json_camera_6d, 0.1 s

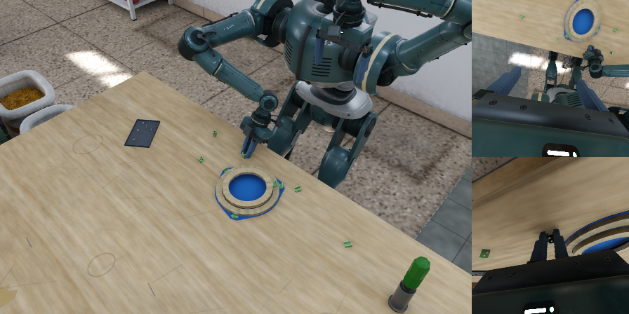R 37 -14 1386, -34 83 44, 61 55 -57, 14. L 254 -220 963, 3 70 72, -71 -49 50, 110. Base. Camera 1759, -3 -70 -72
{"right": {"position": [0.037, -0.014, 1.386], "rotation": [0.712, -0.078, 0.698, 0.615, 0.549, -0.566], "gripper": 0.014}, "left": {"position": [0.254, -0.220, 0.963], "rotation": [-0.700, 0.526, -0.483, -0.713, -0.487, 0.504], "gripper": 0.110}, "base": [0.000, 0.000, 0.000]}

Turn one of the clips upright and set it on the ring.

{"right": {"position": [0.037, -0.018, 1.382], "rotation": [0.712, -0.078, 0.697, 0.615, 0.549, -0.566], "gripper": 0.000}, "left": {"position": [0.254, -0.220, 0.963], "rotation": [-0.700, 0.526, -0.483, -0.713, -0.487, 0.504], "gripper": 0.110}, "base": [0.000, 0.000, 0.000]}
